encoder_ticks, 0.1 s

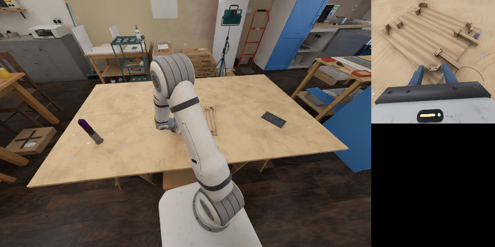R joints -19 36 123 -74 47 -30, 533 -2 26, 29 -65 -71, -91 -41 0, 48. Torso joints 405. Base. Head -14 48. Camera 0 130 675, 65 -17 -74, -25 -97 0
1831,2458,3447,1202,2585,1710,48,405,0,0,2048,1884,2593

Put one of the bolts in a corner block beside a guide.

1831,2454,3447,1205,2586,1705,55,405,0,0,2048,1884,2593
